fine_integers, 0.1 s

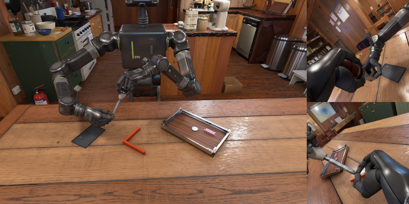R 481 -155 124, -45 81 -39, 88 48 -1, 0, tips 17 40 106, 19 51 108, 7 45 63, -10 43 56, -22 42 51. L 448 -101 238, 25 -45 -86, -39 76 -52, 27, tips 15 -26 124, 24 -67 126, 5 -68 125, -10 -43 56, -22 -42 51. Base. Camera 1194 1 658, -84 5 -54, 5 100 0
48060,-15477,12382,-10406,-17498,-6813,0,1699,3962,10613,1910,5128,10821,653,4527,6253,-1048,4292,5570,-2192,4183,5072,44753,-10078,23752,-6792,28176,-7799,2694,1506,-2575,12403,2397,-6696,12552,545,-6841,12452,-981,-4301,5587,-2203,-4160,5079,0,0,0

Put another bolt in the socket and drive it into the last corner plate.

48047,-15374,12476,-10392,-17505,-6820,0,2035,5538,9602,2307,3595,9698,652,4451,6318,-1072,4325,5547,-2121,4103,5142,45003,-10017,23736,-6781,28185,-7822,1227,1765,-5576,11306,2115,-5121,12049,557,-5548,11948,-987,-4321,5634,-2157,-4155,5133,-7,4,-1
